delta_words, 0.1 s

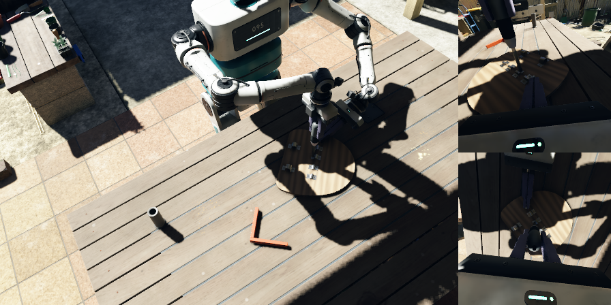R 187 1114 851, 0 100 0, 51 0 -86, 31. L 225 1259 925, -77 45 -45, -51 0 86, 2. Base. Camera 1287, -10 81 57, 99 12 0

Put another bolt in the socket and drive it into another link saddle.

R down 5 near 1 tipaway 0 close 10 L down 3 tipaway 0 close 2 B500500500
